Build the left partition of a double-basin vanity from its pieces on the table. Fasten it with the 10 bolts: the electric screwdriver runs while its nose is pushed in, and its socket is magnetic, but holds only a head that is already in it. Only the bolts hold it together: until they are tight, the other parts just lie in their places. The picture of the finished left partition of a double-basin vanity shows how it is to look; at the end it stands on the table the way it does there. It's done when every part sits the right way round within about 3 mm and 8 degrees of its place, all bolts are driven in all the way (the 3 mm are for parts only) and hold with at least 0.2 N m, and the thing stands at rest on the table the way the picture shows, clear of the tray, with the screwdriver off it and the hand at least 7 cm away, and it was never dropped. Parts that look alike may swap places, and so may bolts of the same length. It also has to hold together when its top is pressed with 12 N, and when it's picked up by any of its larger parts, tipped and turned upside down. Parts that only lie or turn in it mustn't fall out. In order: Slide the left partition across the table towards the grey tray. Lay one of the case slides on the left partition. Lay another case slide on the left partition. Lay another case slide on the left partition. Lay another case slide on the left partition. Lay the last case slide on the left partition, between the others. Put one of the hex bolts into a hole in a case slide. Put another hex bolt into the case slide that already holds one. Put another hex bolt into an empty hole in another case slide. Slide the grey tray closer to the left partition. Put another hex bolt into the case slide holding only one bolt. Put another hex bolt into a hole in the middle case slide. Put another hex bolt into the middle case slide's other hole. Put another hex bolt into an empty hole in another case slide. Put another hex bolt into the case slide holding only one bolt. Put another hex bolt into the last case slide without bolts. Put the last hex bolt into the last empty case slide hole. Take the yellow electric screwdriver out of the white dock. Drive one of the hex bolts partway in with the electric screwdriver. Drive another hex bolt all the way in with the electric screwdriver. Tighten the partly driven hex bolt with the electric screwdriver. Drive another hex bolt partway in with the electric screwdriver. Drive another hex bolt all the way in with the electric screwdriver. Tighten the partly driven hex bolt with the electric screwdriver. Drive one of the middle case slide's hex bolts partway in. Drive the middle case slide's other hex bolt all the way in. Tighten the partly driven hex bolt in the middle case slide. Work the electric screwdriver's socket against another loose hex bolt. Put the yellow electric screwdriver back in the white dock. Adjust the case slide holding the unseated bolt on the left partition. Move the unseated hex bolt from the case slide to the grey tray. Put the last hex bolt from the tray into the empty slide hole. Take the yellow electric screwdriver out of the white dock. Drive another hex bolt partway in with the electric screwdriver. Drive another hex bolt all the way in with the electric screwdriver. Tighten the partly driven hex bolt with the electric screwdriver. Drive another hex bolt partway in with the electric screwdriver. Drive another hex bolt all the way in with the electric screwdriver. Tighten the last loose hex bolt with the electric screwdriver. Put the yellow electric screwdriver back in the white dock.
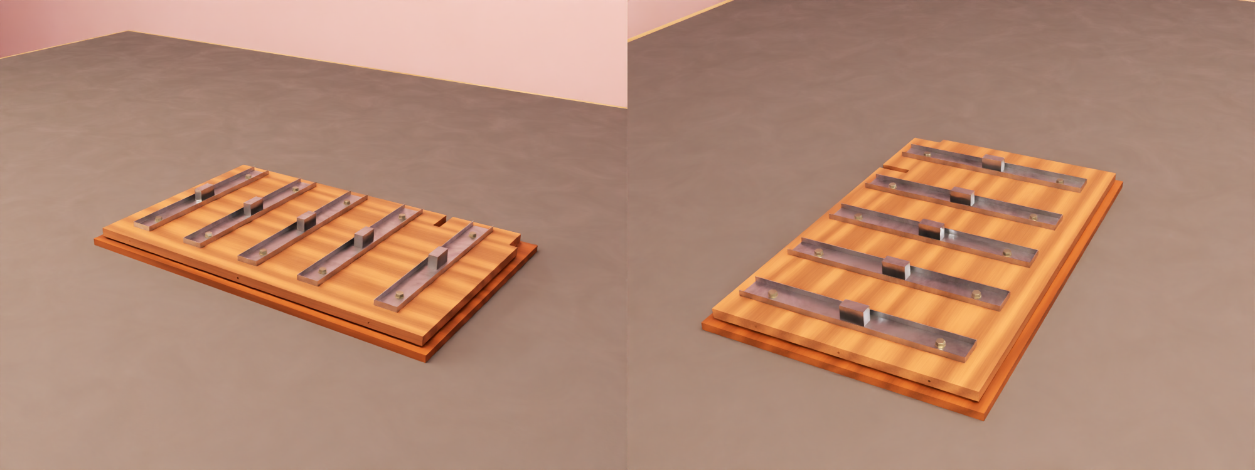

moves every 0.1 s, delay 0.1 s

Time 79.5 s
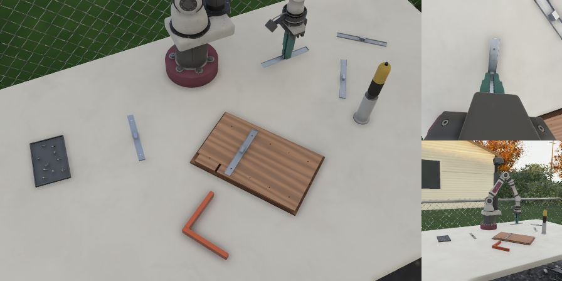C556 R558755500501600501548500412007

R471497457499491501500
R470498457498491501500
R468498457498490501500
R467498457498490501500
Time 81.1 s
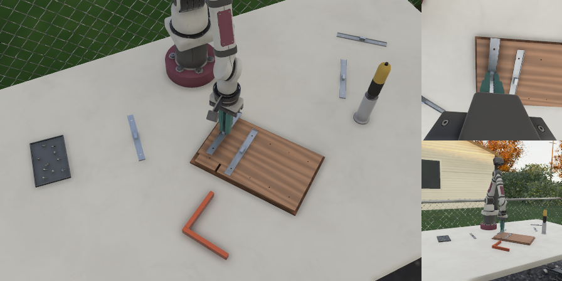C556 R510758431501600501586500450007

R497509492
R500507497
R499504499
R499502500
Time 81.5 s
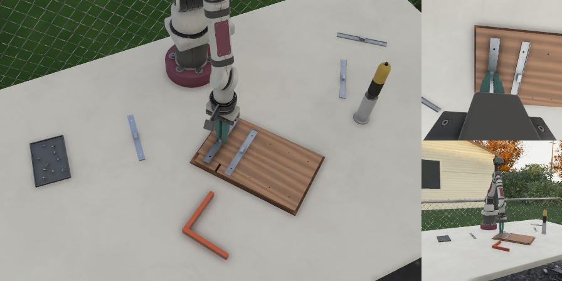C556 R509761429500600500587500450007

hold
hold
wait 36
R500501500500499500500
R500502500
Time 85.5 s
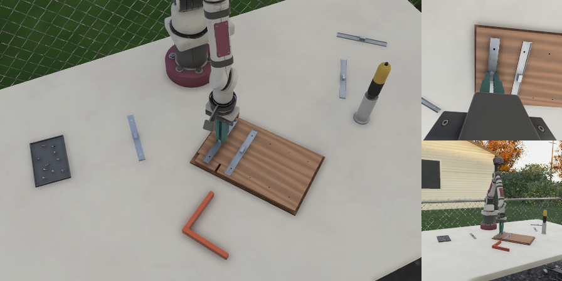C556 R509762429500600500587500450007

R500502499
R500502499
R500502500
R500502500
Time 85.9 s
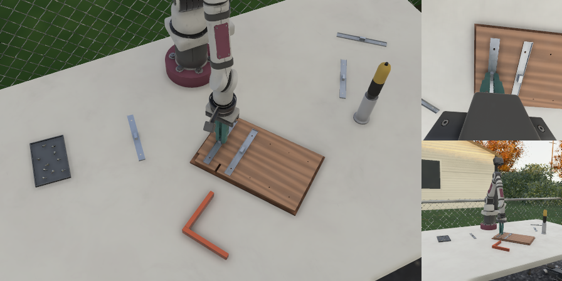C556 R509763429500600500587500451007

hold
hold
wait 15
R500500500500500500514
R500500500500500500512
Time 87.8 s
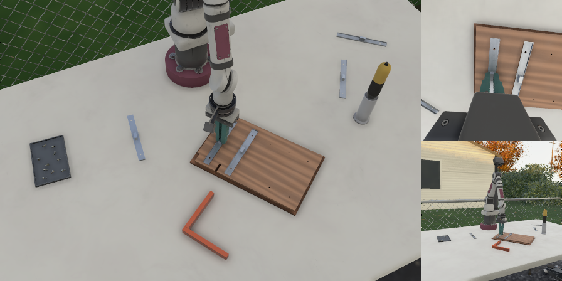C556 R509763429500600500587500451009

hold
hold
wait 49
R501498500
R501496500
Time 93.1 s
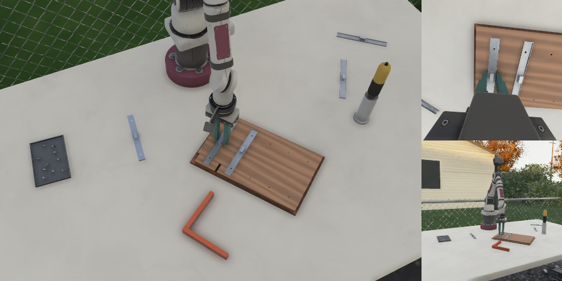C556 R509763429500600500587500451019

R500494500
R501492501500500500521
R507492502
R516492504500499499500
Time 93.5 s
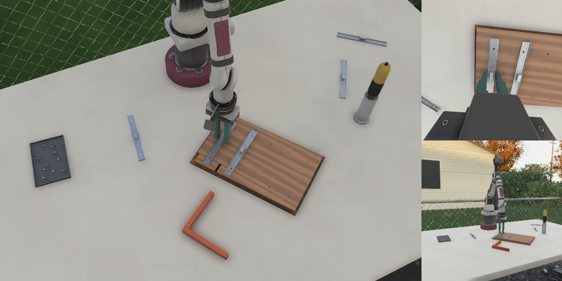C556 R509761429500600500587500451020

R528494509
R538495514501499498500
R545496516501499497500
R548496518501499497500
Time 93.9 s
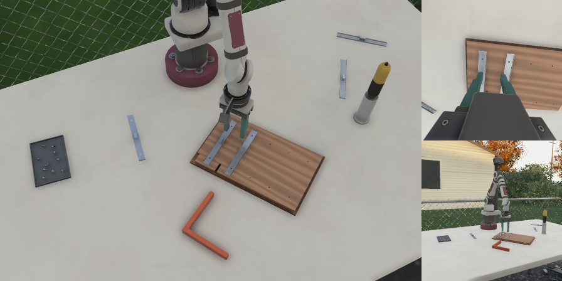C556 R523757434502600500588499452040

R549497521501499497500
R549498523501498496500
R548500527502498496500
R547500529503498496500
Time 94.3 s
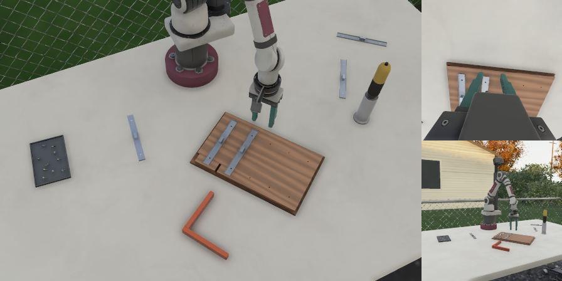C556 R541756442504600500589497454040

R546499530503498496500
R546499530503499496500
R546500529503499496500
R544501529503498496500
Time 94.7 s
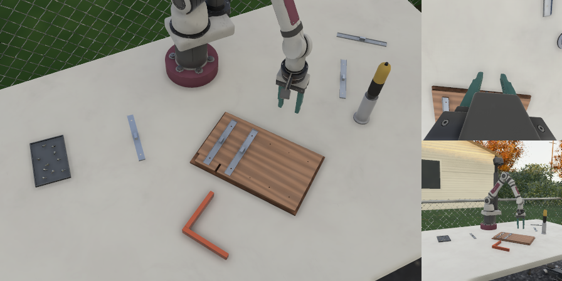C556 R561756454508600503589495456040

R543500531504498496500
R543500533504498497500
R542500535504498497500
R541500537504498497500
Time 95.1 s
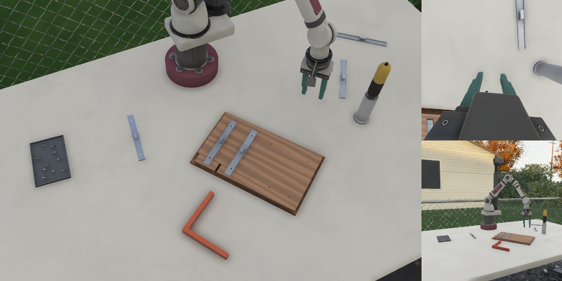C556 R579756468511599507591493458040

R538500536505498497500
R537500536505497497500
R537501537505497498500
R537502539505497498500
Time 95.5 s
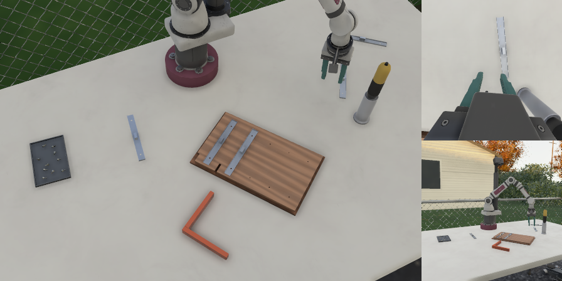C556 R597756485513598514592494461040

R536503541505497498500
R535503544505498498500
R532502546505498498500
R530502547505497499500
